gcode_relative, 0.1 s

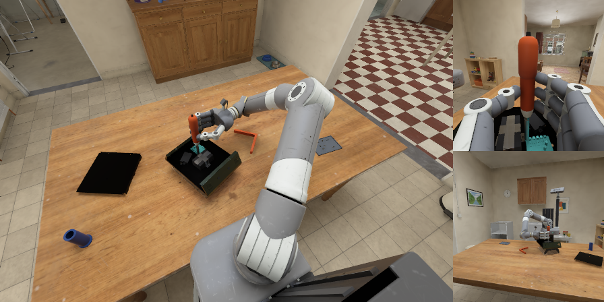R 539 6 215, -27 96 3, 96 27 -3, 23, tips 0 -26 175, 30 20 178, 0 20 178, -30 21 178. Base. Camera 8 124 774, 56 -26 -79, -42 -91 0

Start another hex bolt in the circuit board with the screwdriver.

G91 G1 X0.2 Y0.0 Z1.4 A0.0 B0.0 C0.0 S7.9
